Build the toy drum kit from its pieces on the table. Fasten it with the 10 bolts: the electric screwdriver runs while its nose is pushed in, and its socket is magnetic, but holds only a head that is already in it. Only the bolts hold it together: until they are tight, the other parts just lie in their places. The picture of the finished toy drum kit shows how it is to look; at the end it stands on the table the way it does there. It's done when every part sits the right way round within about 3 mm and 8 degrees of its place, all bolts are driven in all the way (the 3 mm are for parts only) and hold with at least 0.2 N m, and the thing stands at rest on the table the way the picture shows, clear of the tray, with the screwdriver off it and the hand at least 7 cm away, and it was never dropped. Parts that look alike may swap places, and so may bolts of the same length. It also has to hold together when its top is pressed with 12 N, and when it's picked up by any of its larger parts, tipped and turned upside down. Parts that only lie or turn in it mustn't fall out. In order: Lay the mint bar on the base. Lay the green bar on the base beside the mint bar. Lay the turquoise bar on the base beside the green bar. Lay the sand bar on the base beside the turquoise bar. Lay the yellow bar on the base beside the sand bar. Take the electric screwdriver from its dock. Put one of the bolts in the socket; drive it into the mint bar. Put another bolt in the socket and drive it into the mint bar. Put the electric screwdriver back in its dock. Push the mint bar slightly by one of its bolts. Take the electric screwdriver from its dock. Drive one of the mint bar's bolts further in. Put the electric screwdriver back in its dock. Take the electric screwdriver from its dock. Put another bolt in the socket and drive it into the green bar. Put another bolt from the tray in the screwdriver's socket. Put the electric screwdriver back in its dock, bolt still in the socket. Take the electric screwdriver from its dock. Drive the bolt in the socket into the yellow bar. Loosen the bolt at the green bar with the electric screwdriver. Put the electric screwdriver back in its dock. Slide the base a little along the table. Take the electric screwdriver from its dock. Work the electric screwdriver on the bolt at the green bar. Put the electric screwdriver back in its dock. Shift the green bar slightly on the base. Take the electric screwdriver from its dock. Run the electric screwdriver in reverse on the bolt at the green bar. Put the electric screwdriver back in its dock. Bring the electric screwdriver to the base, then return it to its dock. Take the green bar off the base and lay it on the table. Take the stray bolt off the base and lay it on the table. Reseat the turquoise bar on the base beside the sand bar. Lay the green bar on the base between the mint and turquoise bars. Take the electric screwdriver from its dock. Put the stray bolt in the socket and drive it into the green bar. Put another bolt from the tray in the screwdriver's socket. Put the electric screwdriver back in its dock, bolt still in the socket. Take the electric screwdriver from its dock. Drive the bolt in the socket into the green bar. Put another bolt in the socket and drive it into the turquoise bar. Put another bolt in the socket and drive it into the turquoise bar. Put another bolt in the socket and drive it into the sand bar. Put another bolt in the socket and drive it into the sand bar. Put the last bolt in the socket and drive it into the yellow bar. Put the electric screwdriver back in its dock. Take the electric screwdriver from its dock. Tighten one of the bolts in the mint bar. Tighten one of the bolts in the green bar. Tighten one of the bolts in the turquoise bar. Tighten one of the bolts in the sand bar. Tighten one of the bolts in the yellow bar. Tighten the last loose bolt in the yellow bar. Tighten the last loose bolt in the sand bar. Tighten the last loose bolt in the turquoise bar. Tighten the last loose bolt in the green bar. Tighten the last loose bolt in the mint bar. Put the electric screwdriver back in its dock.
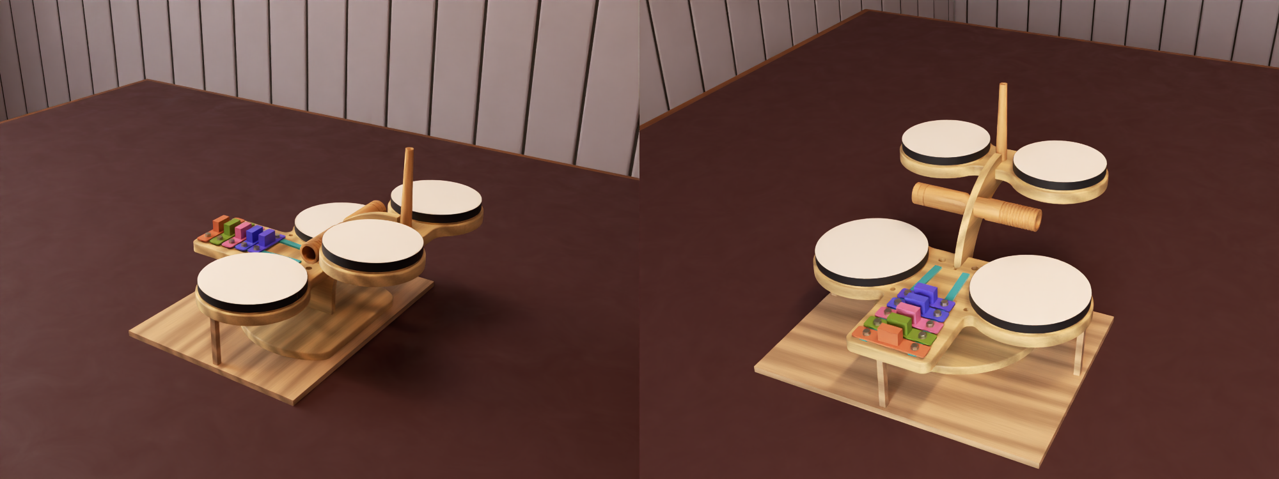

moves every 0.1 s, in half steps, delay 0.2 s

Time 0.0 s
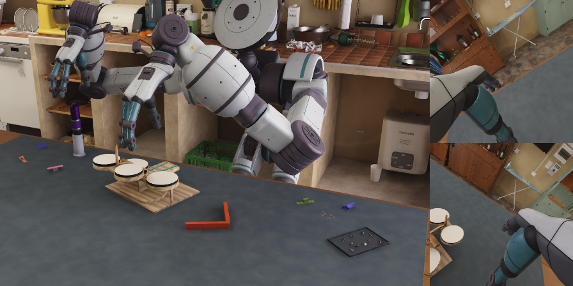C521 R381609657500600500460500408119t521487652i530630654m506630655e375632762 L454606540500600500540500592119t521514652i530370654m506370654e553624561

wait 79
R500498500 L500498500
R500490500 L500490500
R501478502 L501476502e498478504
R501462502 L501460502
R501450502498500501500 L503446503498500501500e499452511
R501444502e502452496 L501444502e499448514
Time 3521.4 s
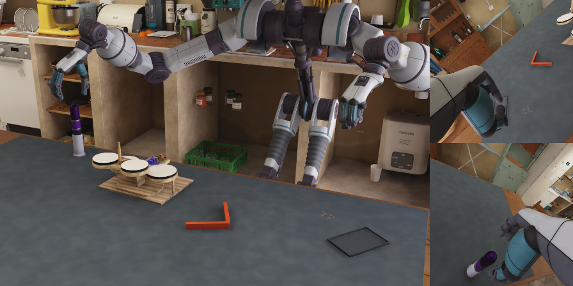C521 R362631716500600500419500441076t521510653i534606655m510606654e431630821 L602627607500600500562500579000t524456634i527428635m509446593e711614679

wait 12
Rt516507502i499499497m499500499
Rt551536494i499494491m499500495
Rt566566474i499491484m498502492
Rt546586452i500496480m498500487
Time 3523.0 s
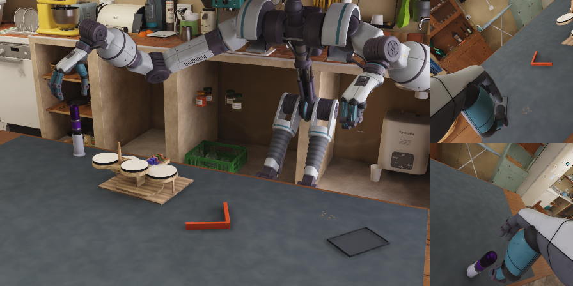C521 R362631716500600500419500441071t532514655i533605653m509605653e431630821 L602627607500600500562500579000t524456634i527428635m509446593e711614679

Rt511574451i500503488m499502491
Rt494544468i500506494m499501494
Rt493517487i500502497m500500497
Rt494505498
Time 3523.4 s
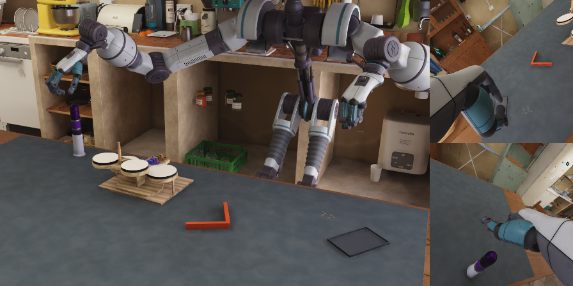C521 R362631716500600500419500441000t591607605i533600633m507606640e431630821 L602627607500600500562500579000t524456634i527428635m509446593e711614679

Rt497502500
hold
R500500500496500498500
R503498504490498493500
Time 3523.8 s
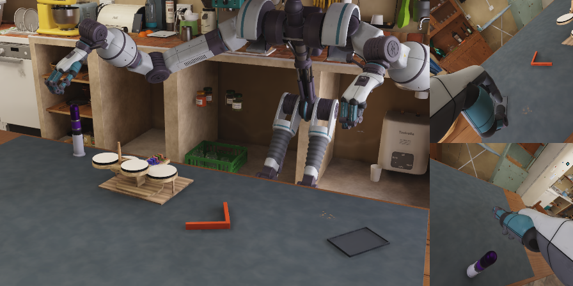C521 R362631716500600500419500441000t584617599i533600630m507605638e431630821 L602627607500600500562500579000t524456634i527428635m509446593e711614679

R506498505483496485500
R508496506472494476500
R510496507462492469500
R512498508459490465500e526548501
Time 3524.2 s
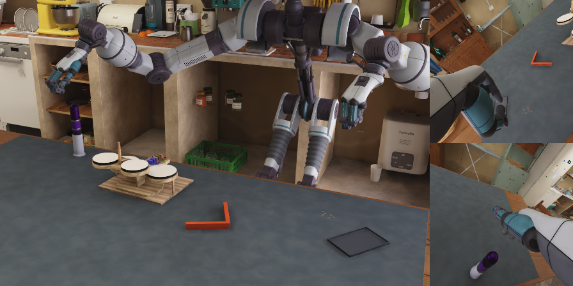C521 R363630716510599488421500439000t584618598i533600630m507605638e432633823 L602627607500600500562500579000t524456634i527428635m509446593e711614679

R512500508458490463500
R514502504459490461500
R514502504459490461500
R514500504460490459500
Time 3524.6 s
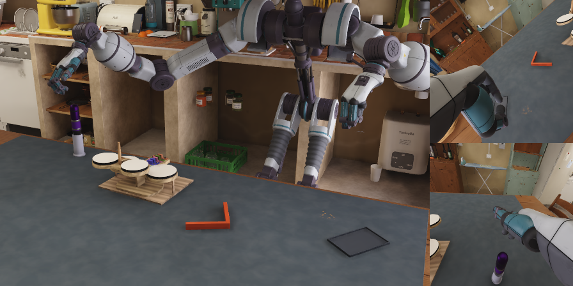C521 R367629717532587464425501434000t584618598i533600630m507605638e438643822 L602627607500600500562500579000t524456634i527428635m509446593e711614679

R514500502460490459500
R514502502462490458500
R517504501462490458500
R517504501463490456500
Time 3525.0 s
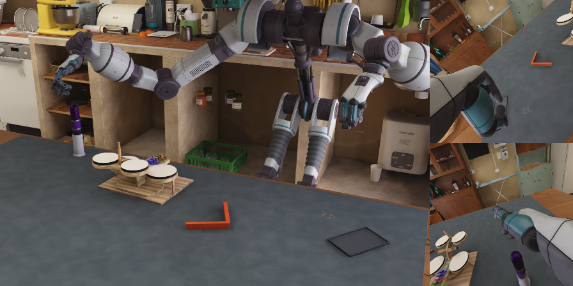C521 R371628717557561445430501428000t584618598i533600630m507605638e443652816 L602627607500600500562500579000t524456634i527428635m509446593e711614679

R516506499465490457500
R515506496467490458500
R513508495471492462500
R512512497479494470500
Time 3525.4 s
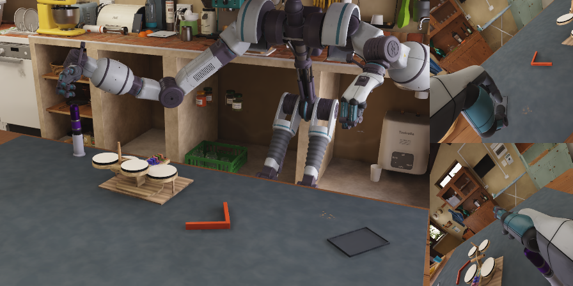C521 R375627717574525438436502423000t584618598i533600630m507605638e449659808 L602627607500600500562500579000t524456634i527428635m509446593e711614679

R507518499485496480500
R504526502
R502534501
R501536503500498500500
